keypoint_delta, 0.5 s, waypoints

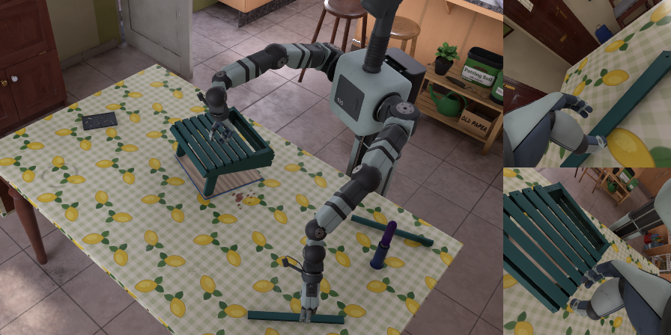R -44 1171 1377, -38 90 -19, 80 43 42, 29, tips 13 19 104, 20 60 105, 6 61 105, -8 34 55. L 262 1406 839, -1 100 0, 2 0 100, 44, tips 13 -11 104, 20 -68 105, 5 -68 105, -8 -34 55. Base. Camera 1449, 5 69 73, 100 -7 0

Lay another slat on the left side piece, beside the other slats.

R500500500503502502496498498t500500500i500501500m500501500r500500500 L500525500499501495499501504t500499500i500500500m500501500r500500500 B500500500
